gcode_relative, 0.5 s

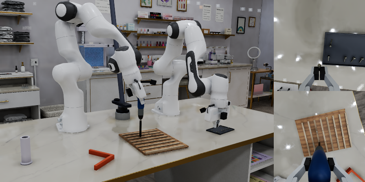R 419 -138 213, 11 33 -94, 94 -33 -1, 34. L 554 282 54, -2 -3 -100, -17 98 -2, 2. Camera 1574 -922 509, -82 54 -17, 55 84 1

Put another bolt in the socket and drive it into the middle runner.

T1 G91 G1 X0.0 Y0.1 Z0.0 A0.0 B0.0 C0.0 S0.4
T2 G91 G1 X-0.5 Y-109.1 Z12.6 A-6.5 B7.5 C14.0 S3.3
